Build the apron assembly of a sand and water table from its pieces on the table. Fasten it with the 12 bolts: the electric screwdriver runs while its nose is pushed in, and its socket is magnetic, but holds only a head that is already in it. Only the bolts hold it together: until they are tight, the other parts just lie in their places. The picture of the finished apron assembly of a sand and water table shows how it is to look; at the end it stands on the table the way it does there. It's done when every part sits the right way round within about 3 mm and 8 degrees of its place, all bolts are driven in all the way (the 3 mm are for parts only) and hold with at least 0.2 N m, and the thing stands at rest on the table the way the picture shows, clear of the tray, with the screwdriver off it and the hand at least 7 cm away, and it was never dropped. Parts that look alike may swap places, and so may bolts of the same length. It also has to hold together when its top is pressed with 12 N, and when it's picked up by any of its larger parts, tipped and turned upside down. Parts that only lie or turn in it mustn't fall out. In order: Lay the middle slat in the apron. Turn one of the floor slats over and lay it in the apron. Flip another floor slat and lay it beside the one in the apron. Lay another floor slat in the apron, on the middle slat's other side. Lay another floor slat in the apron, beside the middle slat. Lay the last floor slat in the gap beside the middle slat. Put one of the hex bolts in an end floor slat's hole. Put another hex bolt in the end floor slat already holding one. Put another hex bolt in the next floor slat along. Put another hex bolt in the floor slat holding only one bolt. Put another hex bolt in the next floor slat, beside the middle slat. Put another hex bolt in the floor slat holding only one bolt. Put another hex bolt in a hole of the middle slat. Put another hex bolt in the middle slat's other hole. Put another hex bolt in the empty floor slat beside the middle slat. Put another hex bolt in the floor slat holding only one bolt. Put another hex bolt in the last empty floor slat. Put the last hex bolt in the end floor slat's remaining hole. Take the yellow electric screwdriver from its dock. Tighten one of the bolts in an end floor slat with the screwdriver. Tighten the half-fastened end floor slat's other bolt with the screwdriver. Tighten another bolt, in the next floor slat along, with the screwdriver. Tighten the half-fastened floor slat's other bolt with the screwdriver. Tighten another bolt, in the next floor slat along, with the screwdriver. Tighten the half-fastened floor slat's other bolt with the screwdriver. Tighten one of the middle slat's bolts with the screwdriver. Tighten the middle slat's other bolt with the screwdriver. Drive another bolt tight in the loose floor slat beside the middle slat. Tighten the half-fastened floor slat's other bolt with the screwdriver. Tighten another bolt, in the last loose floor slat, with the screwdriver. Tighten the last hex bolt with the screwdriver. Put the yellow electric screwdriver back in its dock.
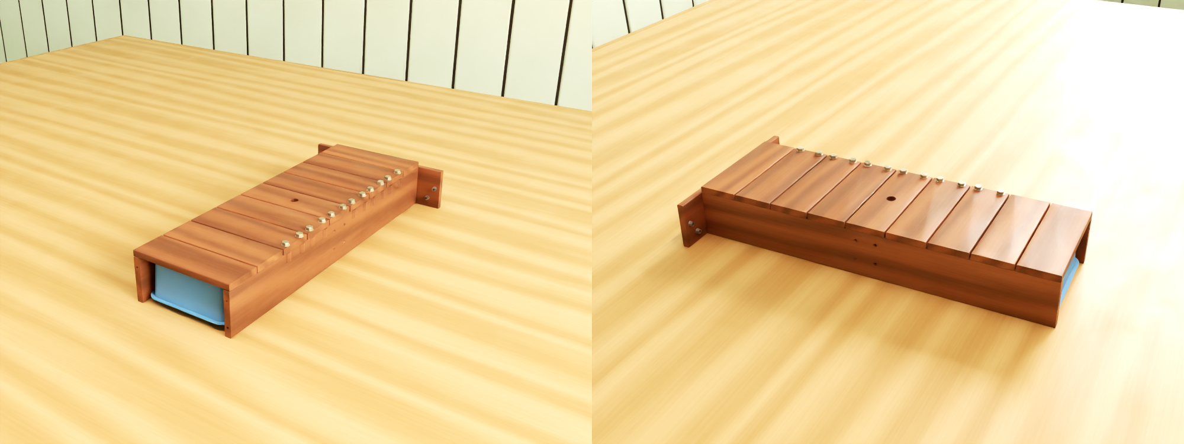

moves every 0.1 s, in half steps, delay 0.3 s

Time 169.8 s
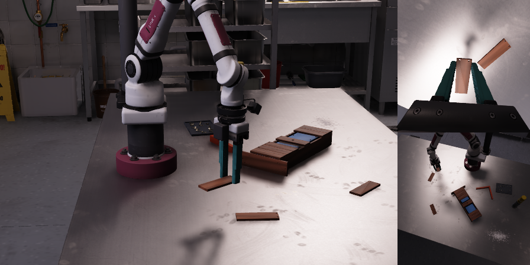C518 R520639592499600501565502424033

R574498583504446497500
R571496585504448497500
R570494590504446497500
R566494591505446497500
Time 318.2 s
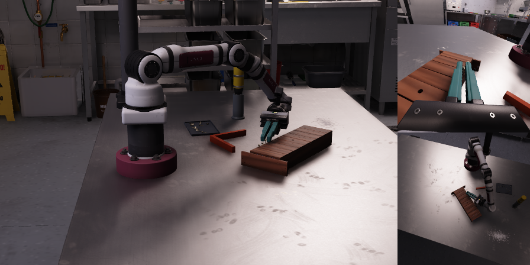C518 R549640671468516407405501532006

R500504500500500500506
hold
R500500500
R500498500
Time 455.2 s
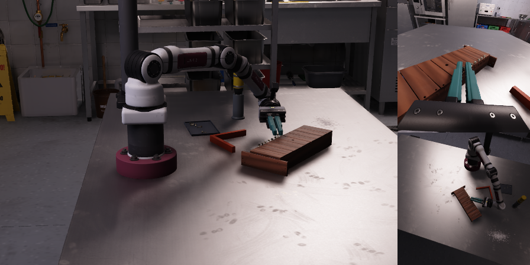C518 R560640685502515401400500498006

R500502500500500500506
R500500500
hold
hold
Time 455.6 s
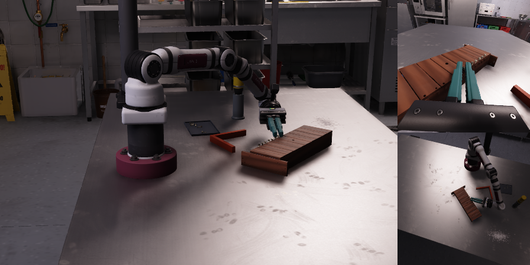C518 R560641685502515401400500499006

hold
R500496500
R500478500
R497454505502498500500
R486432519505492505500
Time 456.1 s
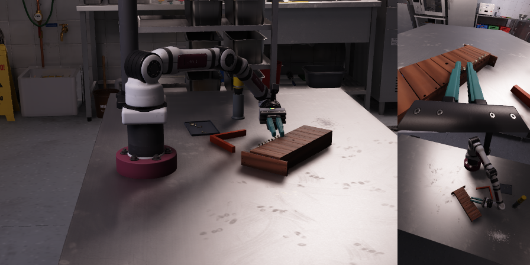C518 R560641685502515401400500499012

R474422534509484512500
R461428549515476523500
R449444560521468530500
R442460567525462534500
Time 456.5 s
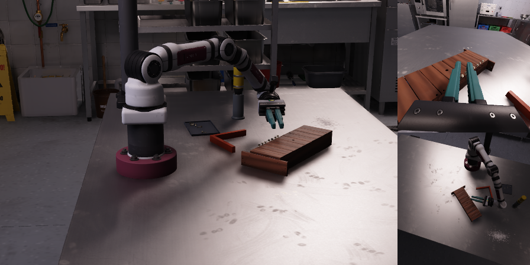C518 R559633686504517402400499496012

R443472569526462536500
R443480569526462536500
R443488569528460535500
R443492571528460535500
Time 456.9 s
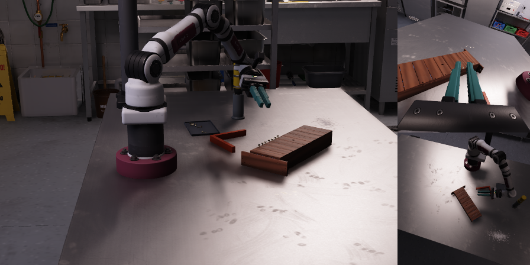C518 R549621698521532408405483472012

R445494571528460537500
R445496571528460537500
R443500569528460537500
R443506569528460537500
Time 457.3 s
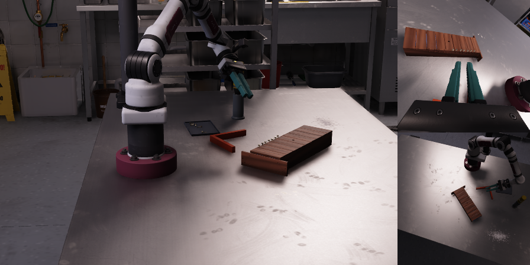C518 R538618711535555424424469443012

R442514567528460537500
R442520567528460537500
R442526565528460537500
R446534564528458537500
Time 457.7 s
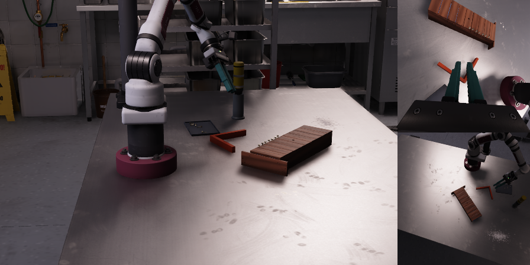C518 R526618725537576446452466419012

R451542559528458537500
R456556554528458537500
R461568547530460535500
R469586537527466531500
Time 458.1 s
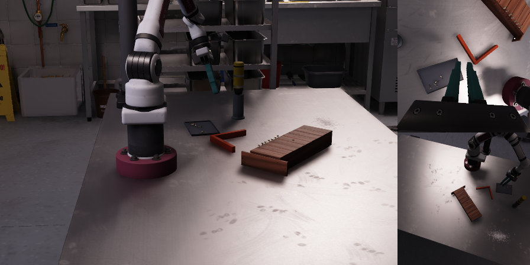C518 R515623738527592471486474405012

R479594527522472526500
R487586517514480518500
R494568509510490508500
R497546505505496503500
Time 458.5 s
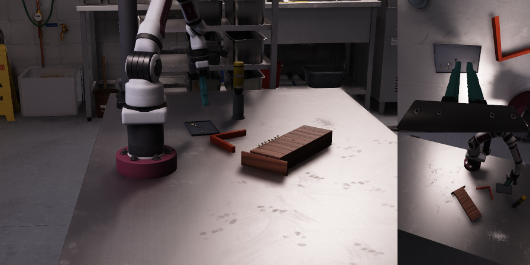C518 R506637747509599493517491402012

R498528502
R500514500
hold
hold
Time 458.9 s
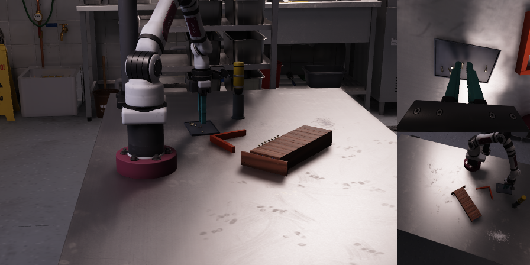C518 R504652750501600499526499404012

hold
hold
hold
hold
hold
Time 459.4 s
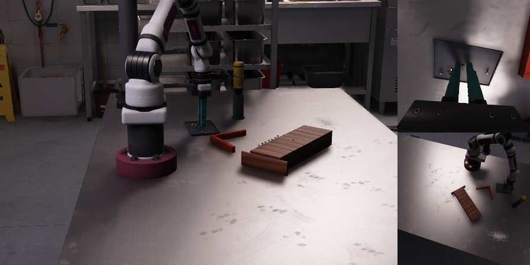C518 R504653750501600499527499404012

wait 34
R500500502
R501502504
R503506504
R502510502
R502512500
R500508500
R500502500500500500488
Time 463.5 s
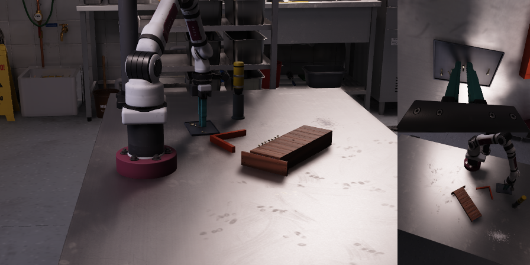C518 R504654750501600499527499404012

hold
R500502500
hold
R500494500
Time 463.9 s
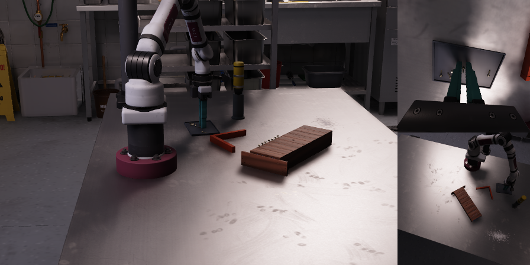C518 R505655750501600499527499404006

R502476498500502498500
R510454488497506495500
R526440470491512488500
R541440453485522479500
R548452445479530470500
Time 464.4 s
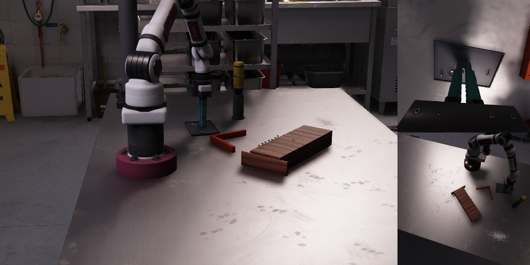C518 R505653750501600500526499403006

R548466445476536462500
R550476447475538458500
R550480447475538458500
R550484447475536460500
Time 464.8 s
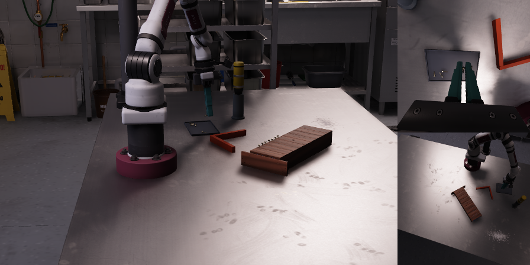C518 R512642742514599491512489401006

R552486446475536460500
R552490446475538458500
R552492446477538458500
R550494445477536458500
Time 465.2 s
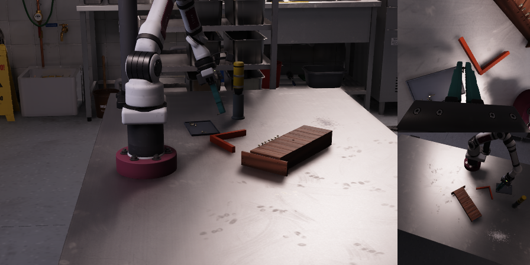C518 R522637731535589469481475405006

R549496443475536460500
R549496443475538460500
R549496443475538460500
R551496442477536460500
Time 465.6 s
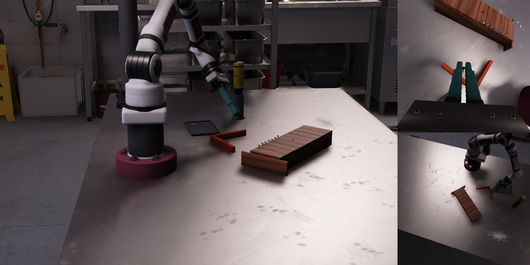C518 R533635721546570446450471419006

R554498444475536460500
R554498444475536460500
R555498442475534460500
R560500435478532462500
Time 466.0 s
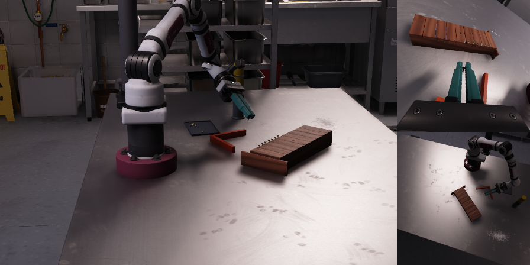C518 R543635709545548424423477440006

R560506435481526469500
R552512444488516480500
R539518459494508489500
R520522479
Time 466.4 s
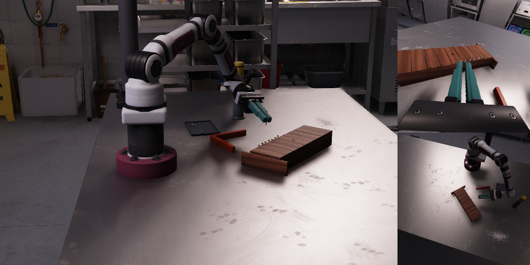C518 R555634697533524409407493465006

R507520493
R502512500
hold
R500500500
